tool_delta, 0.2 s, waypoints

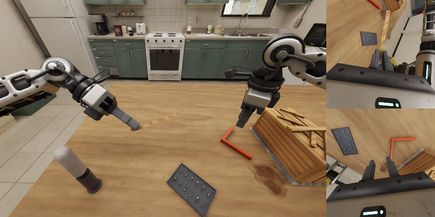R 258 270 278, 1 100 0, 58 0 81, 33. L -79 233 222, 77 58 -25, 31 -69 -66, 10. Base. Camera 484, 0 63 78, 100 0 0

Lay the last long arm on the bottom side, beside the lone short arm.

R535476496501501545497 L505486519527502516490 B500500500
